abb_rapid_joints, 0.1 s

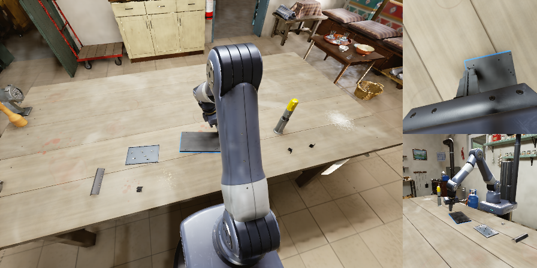R joints 2 46 84 -23 58 -67, 520 -88 56, -10 -33 -94, -98 20 3, 0. Torso joints 430. Base. Camera 15 134 689, 60 -16 -78, -25 -97 0
MoveAbsJ [1.6,45.6,83.6,-23.4,58.1,-66.9], vmax, fine, tool0;
g_MoveTo 0.5;
Set_torso [430.0];
Set_base [0.0,0.0,0.0];

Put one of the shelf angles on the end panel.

MoveAbsJ [0.1,48.0,80.0,-21.8,60.2,-63.2], vmax, fine, tool0;
g_MoveTo 0.0;
